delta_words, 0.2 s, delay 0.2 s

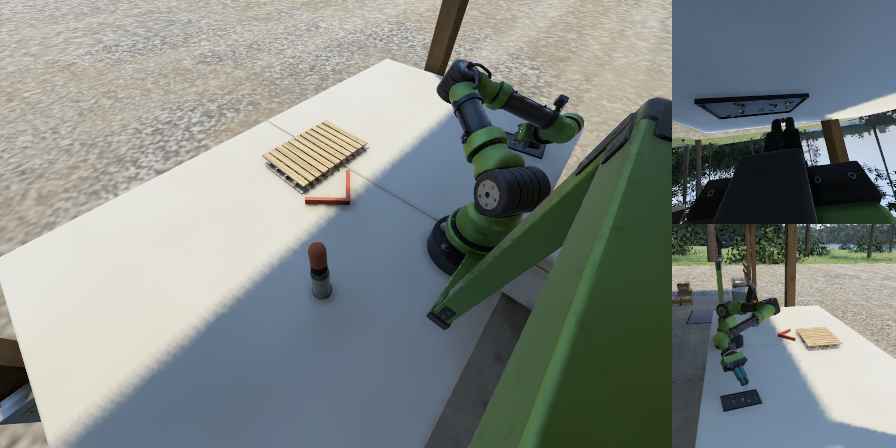R 629 485 731, 19 61 77, -97 0 24, 6. Camera 1297, 0 80 59, 100 0 0

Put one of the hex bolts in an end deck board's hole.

R left 99 up 10 away 17 tipnear 9 tipleft 2 close 6
